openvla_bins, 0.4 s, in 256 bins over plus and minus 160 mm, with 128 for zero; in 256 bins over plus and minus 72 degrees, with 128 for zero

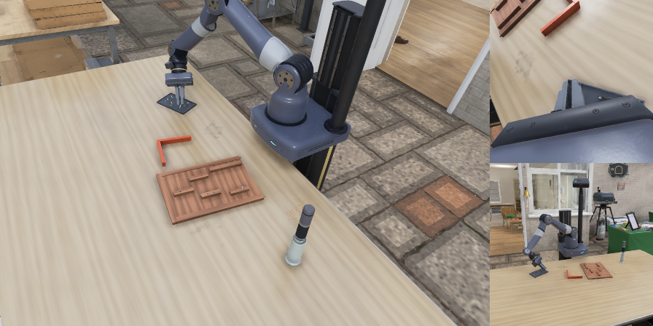R -274 -259 1481, 5 100 1, -100 5 1, 6. Base. Camera 1641, 8 -73 -68

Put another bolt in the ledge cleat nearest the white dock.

156 155 73 132 166 116 0 128 128 128
